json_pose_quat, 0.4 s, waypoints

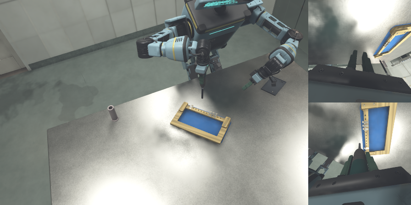R 451 -270 242, 2 1 -100, 73 -69 1, 36. L 500 -13 104, -23 -57 -79, 48 -77 42, 17. Base. Camera 1320 -745 1197, -65 14 -75, 33 93 -12
{"right": {"position": [0.451, -0.270, 0.242], "rotation": [0.001, -0.918, -0.396, -0.009], "gripper": 0.036}, "left": {"position": [0.500, -0.013, 0.104], "rotation": [0.266, 0.924, 0.206, -0.181], "gripper": 0.017}, "base": [0.000, 0.000, 0.000]}

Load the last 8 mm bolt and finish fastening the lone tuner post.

{"right": {"position": [0.444, -0.343, 0.210], "rotation": [0.000, -0.918, -0.396, -0.008], "gripper": 0.000}, "left": {"position": [0.512, 0.066, 0.087], "rotation": [0.184, 0.974, -0.121, -0.053]}}
